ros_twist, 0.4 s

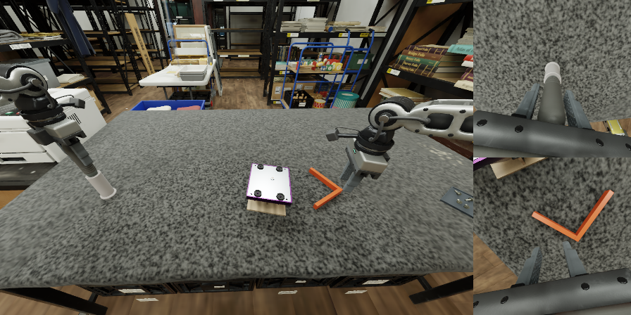R 429 -329 111, 0 1 -100, 95 -32 -1, 37. L 496 438 162, 0 0 -100, -37 -93 0, 42. Base. Camera 125 -3 461, 77 -2 -64, -3 -100 0

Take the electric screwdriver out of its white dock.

right_twist: {linear: {x: 0.000, y: 0.000, z: 0.000}, angular: {x: 0.00, y: 0.00, z: 0.00}}
right_gripper: {position: 0.037}
left_twist: {linear: {x: 0.000, y: 0.000, z: 0.000}, angular: {x: 0.00, y: 0.00, z: 0.00}}
left_gripper: {position: 0.000}
cmd_vel: {linear: {x: 0.000, y: 0.000}, angular: {z: 0.000}}
